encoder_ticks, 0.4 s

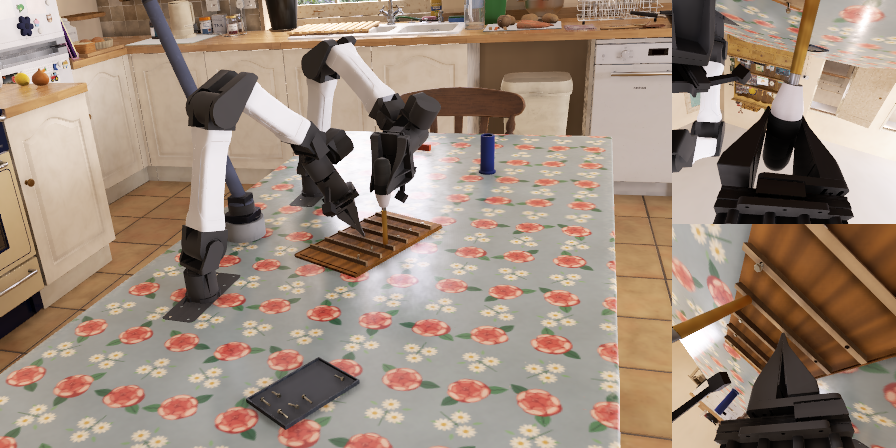R joints 65 14 116 28 109 -53, 298 -2 792, 45 18 -87, -80 -36 -48, 0. L joints 28 14 114 -6 19 -30, 359 -36 909, -20 -96 -17, 98 -20 0, 36. Camera 767 -1321 1389, -34 86 -38, 94 34 -7
2788,2212,3366,2364,3293,1445,0,2370,2205,3341,1980,2268,1710,36

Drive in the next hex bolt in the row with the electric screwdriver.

2788,2212,3366,2364,3293,1445,0,2366,2205,3339,1980,2257,1709,34
